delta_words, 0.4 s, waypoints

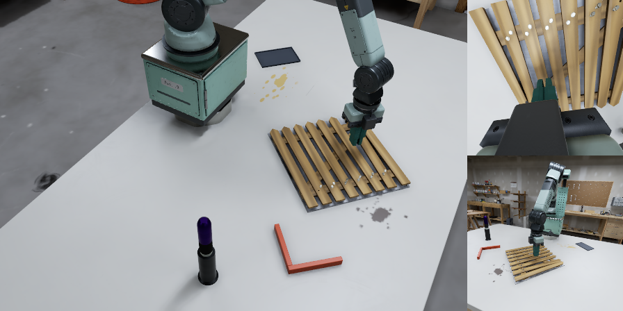R 346 885 914, 0 100 1, -97 0 -24, 5. Camera 958, 0 72 69, 100 0 0

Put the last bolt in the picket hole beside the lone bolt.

R left 83 down 4 near 111 ccw 2 open 1
